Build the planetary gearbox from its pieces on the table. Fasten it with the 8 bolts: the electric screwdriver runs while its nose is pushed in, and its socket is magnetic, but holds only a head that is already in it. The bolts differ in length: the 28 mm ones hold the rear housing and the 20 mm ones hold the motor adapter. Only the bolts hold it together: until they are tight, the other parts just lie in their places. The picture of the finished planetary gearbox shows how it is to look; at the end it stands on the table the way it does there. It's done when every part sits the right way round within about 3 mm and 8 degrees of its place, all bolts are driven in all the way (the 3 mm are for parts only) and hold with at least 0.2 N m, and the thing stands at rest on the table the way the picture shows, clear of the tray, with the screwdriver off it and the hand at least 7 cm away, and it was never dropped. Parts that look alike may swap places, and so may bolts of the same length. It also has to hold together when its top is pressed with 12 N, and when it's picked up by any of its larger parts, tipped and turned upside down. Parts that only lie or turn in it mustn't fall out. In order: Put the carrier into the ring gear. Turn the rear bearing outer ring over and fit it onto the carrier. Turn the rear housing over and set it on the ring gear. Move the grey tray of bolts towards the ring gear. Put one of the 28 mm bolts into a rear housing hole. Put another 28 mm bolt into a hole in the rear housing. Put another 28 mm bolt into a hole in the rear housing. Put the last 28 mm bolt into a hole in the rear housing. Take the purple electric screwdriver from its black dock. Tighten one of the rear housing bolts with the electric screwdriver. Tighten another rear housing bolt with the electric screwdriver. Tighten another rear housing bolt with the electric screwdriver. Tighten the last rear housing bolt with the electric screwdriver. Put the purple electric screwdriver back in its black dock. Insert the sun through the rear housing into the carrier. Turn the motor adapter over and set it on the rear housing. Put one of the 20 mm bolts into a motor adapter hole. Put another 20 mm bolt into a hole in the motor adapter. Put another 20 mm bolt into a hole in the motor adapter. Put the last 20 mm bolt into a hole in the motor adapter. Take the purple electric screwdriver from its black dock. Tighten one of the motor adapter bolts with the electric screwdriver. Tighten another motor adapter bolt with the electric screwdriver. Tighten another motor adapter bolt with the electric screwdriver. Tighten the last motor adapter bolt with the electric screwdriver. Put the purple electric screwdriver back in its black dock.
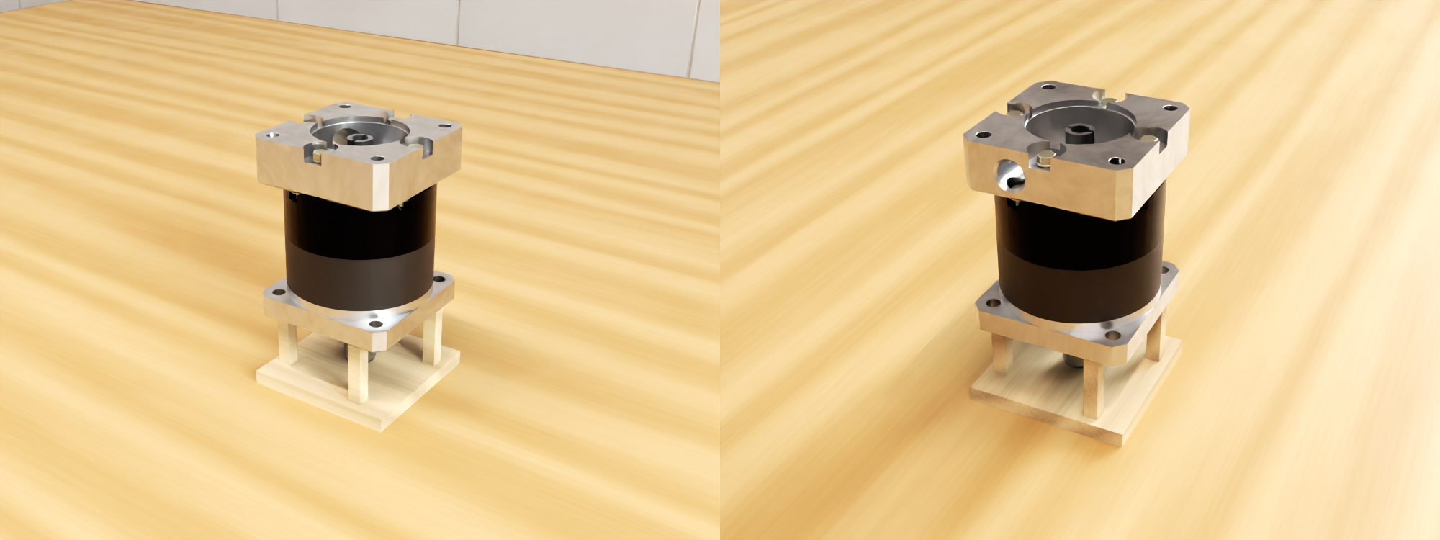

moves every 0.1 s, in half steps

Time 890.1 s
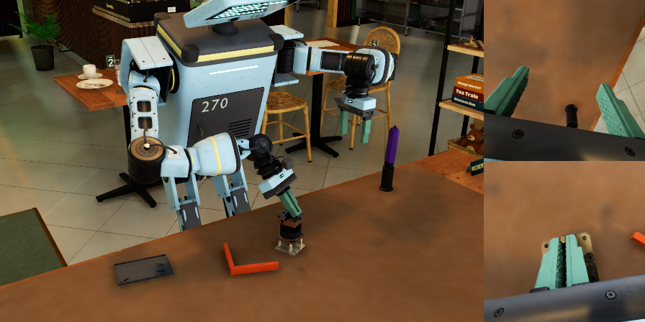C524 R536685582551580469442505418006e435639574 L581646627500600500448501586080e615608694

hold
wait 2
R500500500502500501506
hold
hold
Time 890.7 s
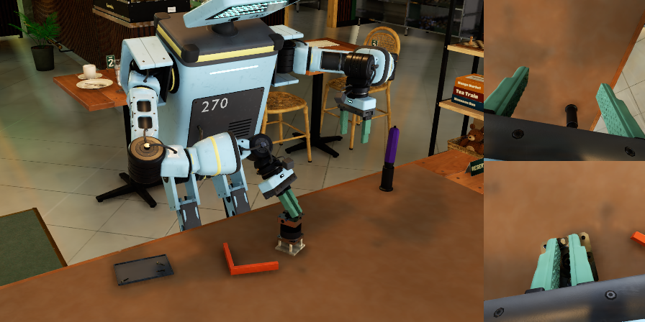C524 R536685582550581470442505418012e435639574 L581646627500600500448501586080e615608694

hold
hold
hold
hold
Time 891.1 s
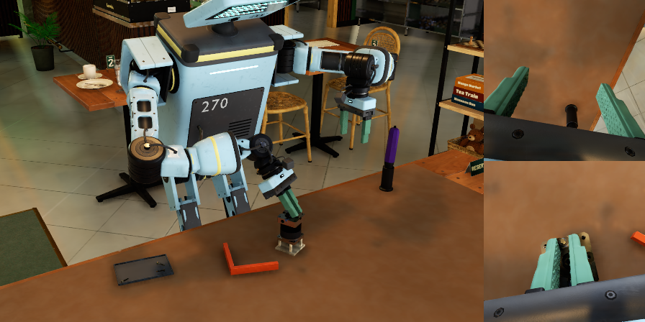C524 R536685582550581470442505418012e435639574 L581646627500600500448501586080e615608694

hold
hold
hold
hold
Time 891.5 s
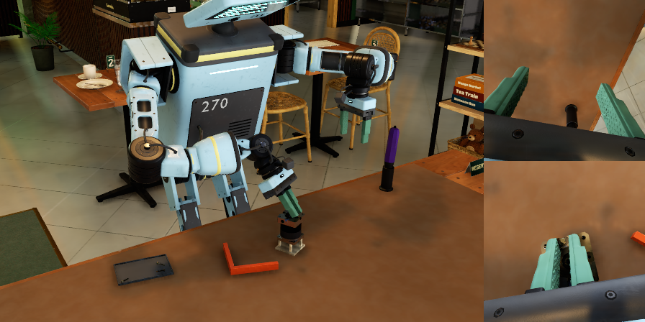C524 R536685582550581470442505418012e435639574 L581646627500600500448501586080e615608694

hold
hold
hold
hold
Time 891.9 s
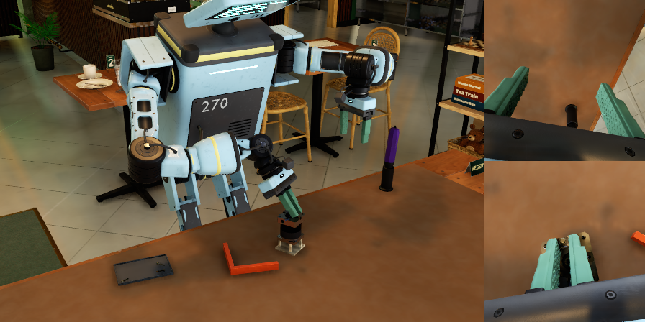C524 R536685582550581470442505418012e435639574 L581646627500600500448501586080e615608694

hold
hold
hold
hold
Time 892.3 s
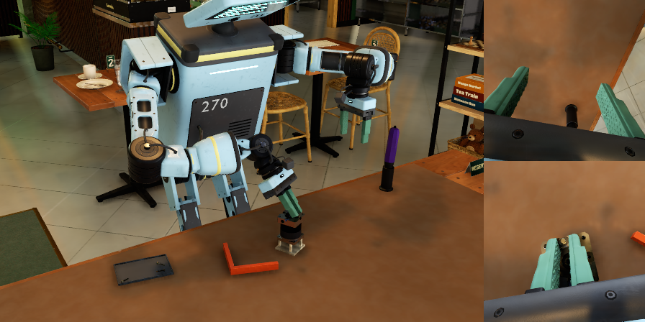C524 R536685582550581470442505418012e435639574 L581646627500600500448501586080e615608694

hold
hold
hold
R500496500
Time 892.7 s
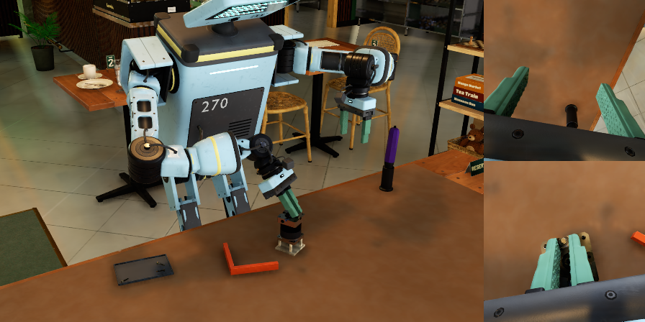C524 R536685582550581470442505418012e435639574 L581646627500600500448501586080e615608694

R500490500
R496484500498500503500
R485480498498498508500
R471482494497494517500
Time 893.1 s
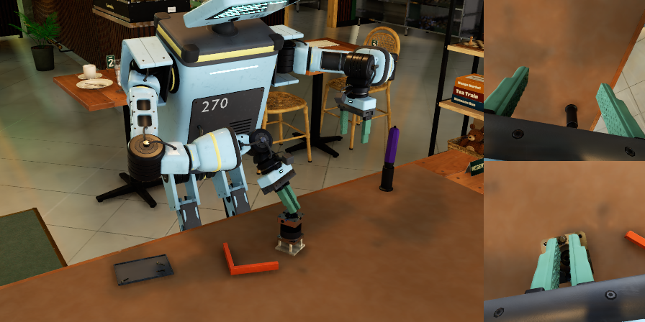C524 R534682582547582469443502418012e435637573 L581646627500600500448501586080e615608694

R448494485497492528500
R431508479496488537500
R418522473495486546500e483464485
R411528469495484551500
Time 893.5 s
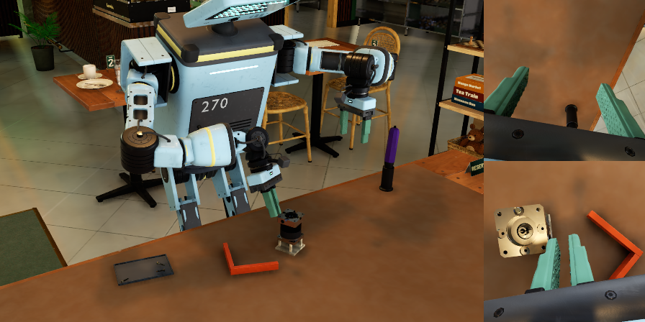C524 R519684577524592470454483413012e432630570 L581646627500600500448501586080e615608694

R404530465498482553500
R400530467503482553500
R398528468504482551500
R398526468505482553500e483480494
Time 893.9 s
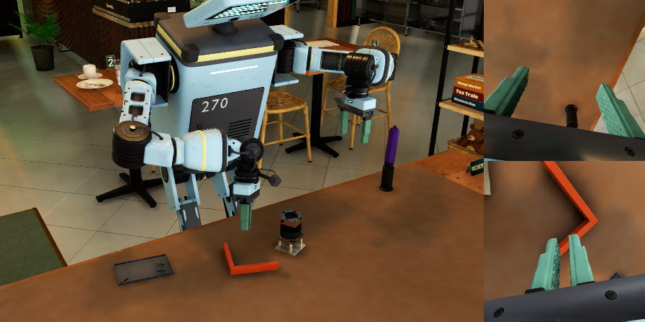C524 R497691570492596472475471408012e427626569 L581646627500600500448500586080e615608694

R398526471508482552500
R399524473513482552500
R401524474515484552500
R403520471516484550500
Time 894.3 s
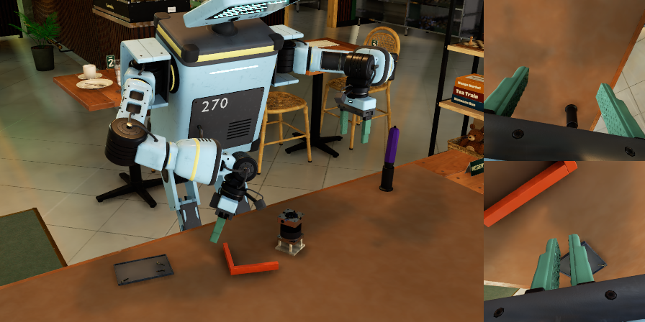C524 R475696564459589478499475403012e424624568 L581646627500600500448501586080e615608694

R401520470519484549500e494494499
R406520470520486547500e505484496
R418522473521488543500e514488497
R434524478518490537503
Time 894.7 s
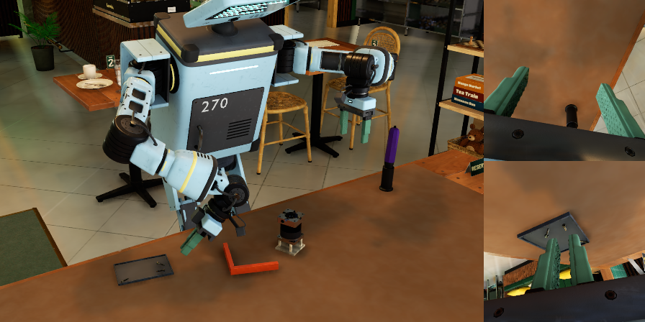C524 R456701558434573485514493401012e425622568 L581646627500600500448501586080e615608694

R450526486512494526500
R465524493508496517495
R482518498
R496512500
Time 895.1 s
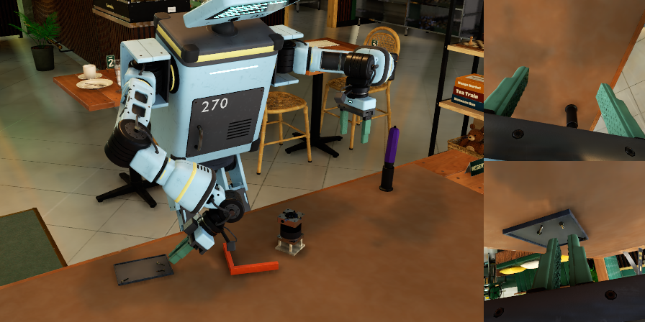C524 R449705557427567487517500402010e426625568 L581646627501600500448501586080e615608694

hold
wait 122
R500500500500500500505
R497502501
R496504500
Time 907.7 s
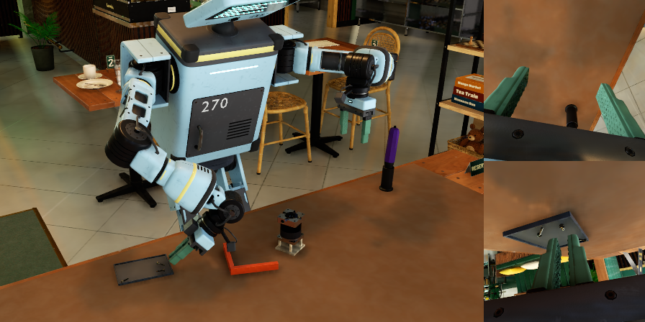C524 R449706557427567487517500402010e426626568 L581646627500600500448501586080e615608694

R493508500500502500500
R488512500500504500504
R484516500500504500497
R480518497500504500500
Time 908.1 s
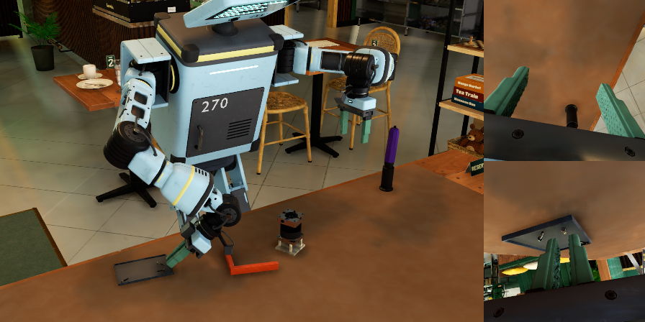C524 R447708557427567489515500401012e425627569 L581646627500600500448501586080e615608694

R483518497
R485516498500502500500
R487514499500502500500
R489510498
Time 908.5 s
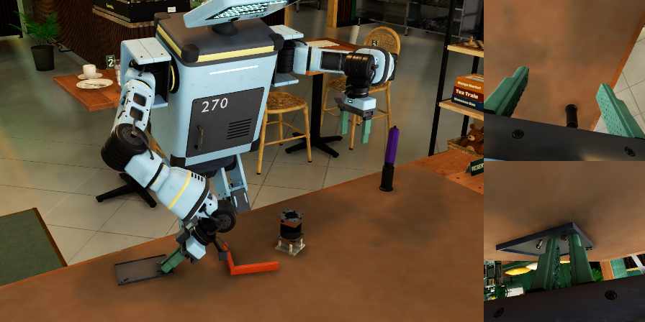C524 R444711556426567490513500401012e423628569 L581646627500600500448501586080e615608694

R492508498
R492508498
hold
R497504498500500500496
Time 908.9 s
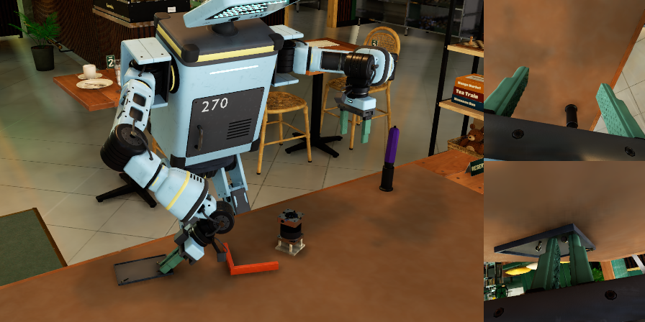C524 R443712556426567490513500401012e422629569 L581646627500600500448501586080e615608694

hold
R498504499500500500497
hold
hold
R498504499500500500497
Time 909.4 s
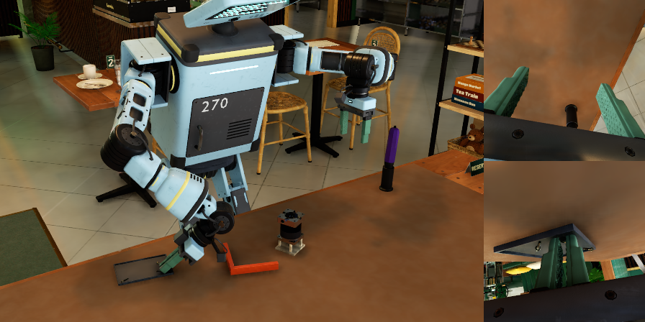C524 R443712556426567490513500401006e423629569 L581646627500600500448501586080e615608694

hold
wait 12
R498500499
R498492499
R503482502502500497500
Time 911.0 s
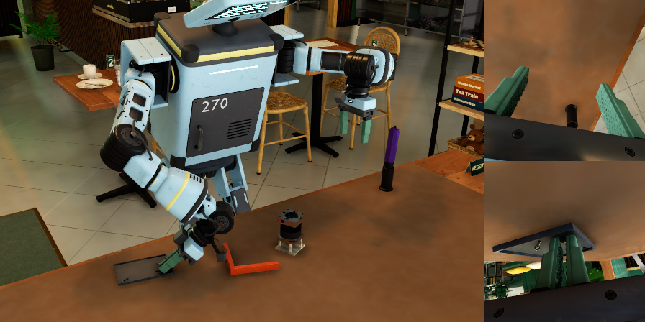C524 R442711556426566490513500401006e422628569 L581646627500600500448500586080e615608694

R516470508504500493500
R532466513507498488500e497474493
R552468518513496480500
R570472524518496471500
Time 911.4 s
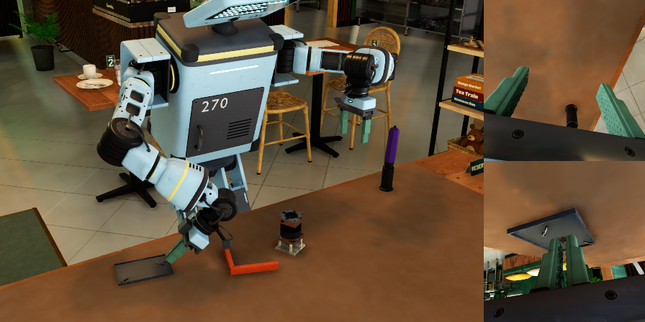C524 R449705558433574493515504401006e421624568 L581646627500600500448501586080e615608694

R583474532521496466500
R591474535521494461500
R594472534522492460500e502486497
R592472533522492460500
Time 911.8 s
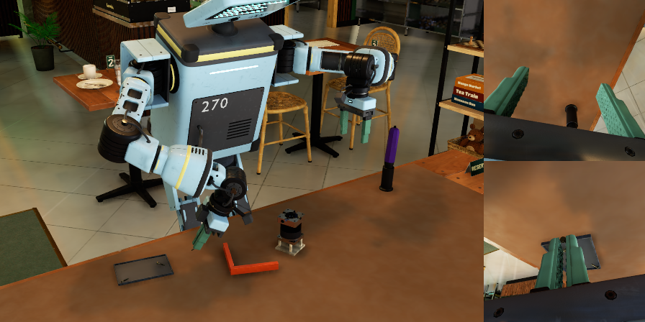C524 R468699565456590503522515404006e421621567 L581646627500600500448500586080e615608694

R596472535521492459500
R596474538519492458500
R595472540517492457500e504500500
R595468540515490456500
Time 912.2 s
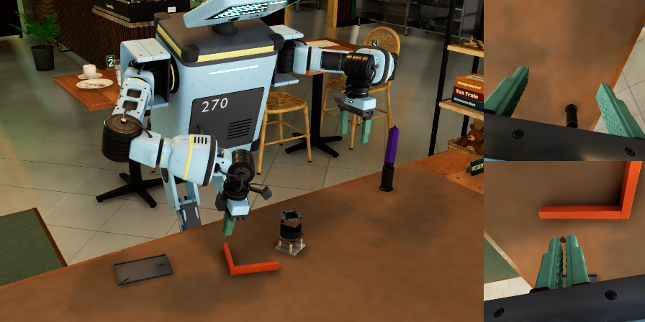C524 R489693573485598515533519408006e422621567 L581646627500600500448501586080e615608694

R600466535514490454500
R600470533513492456500
R600472533511492455500
R597472536509492454500e517518503
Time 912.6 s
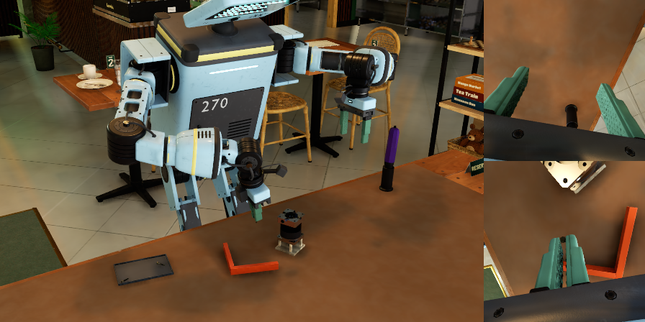C524 R511686581516596524546514412006e425624568 L581646627500600500448500586080e615608694

R597470536508492456500
R591472532507492458500
R578482526506494464500
R557496518503496472500
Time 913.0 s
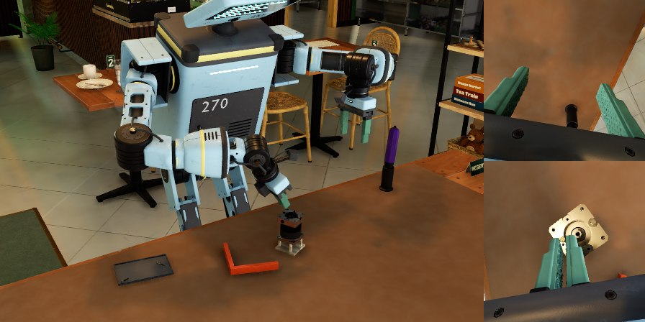C524 R530680588542586530553504416006e430629569 L581646627501600500448501586080e615608694

R535510512502498482500
R517516506501498491500
R508516502500500496500
R502512501
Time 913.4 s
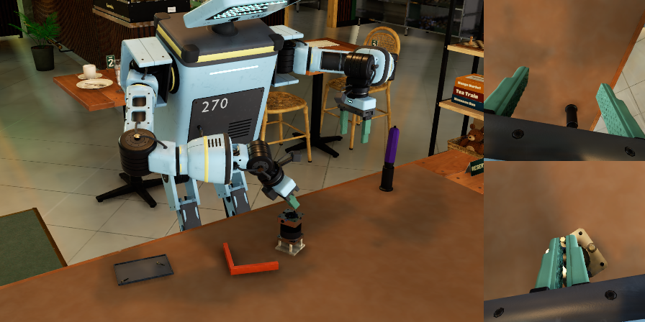C524 R535682589549581532555500416006e431633571 L581646627500600500448501586080e615608694

hold
hold
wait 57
R500502500
R500502500502500501500
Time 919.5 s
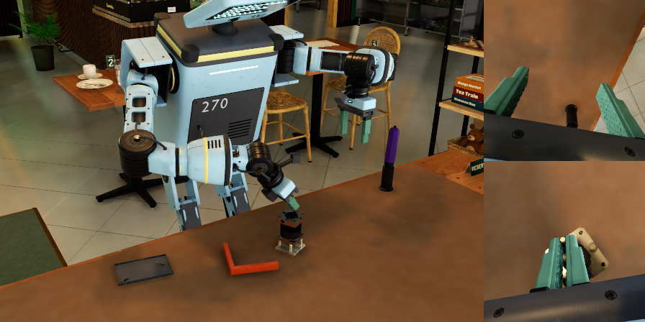C524 R535683589549581532554500416006e431633571 L581646627500600500448501586080e615608694

R500504500
R500506500503500502500
R500508500
R500508500502500501500
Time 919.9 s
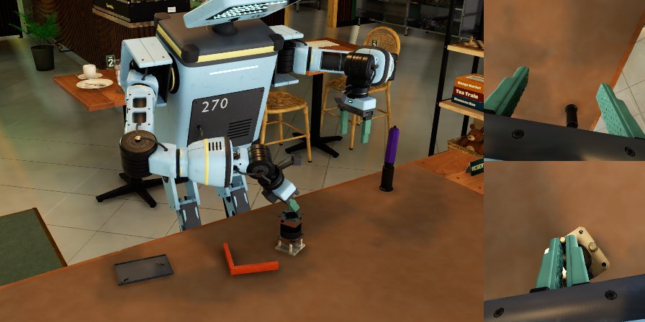C524 R535684589548581533554502416006e432634571 L581646627500600500448501586080e615608694

hold
R497502501
R496504502
Re501494498
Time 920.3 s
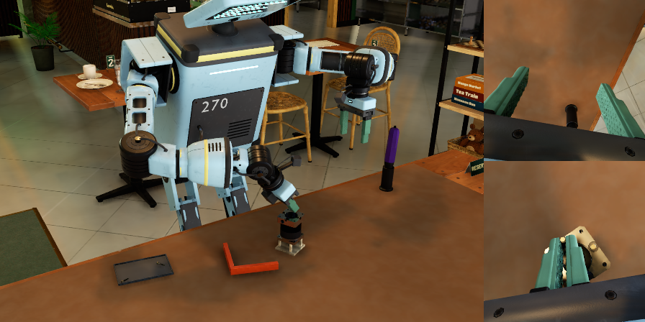C524 R535685590548581533554502416006e431634571 L581646627500600500448501586080e615608694

hold
hold
R500502500
hold
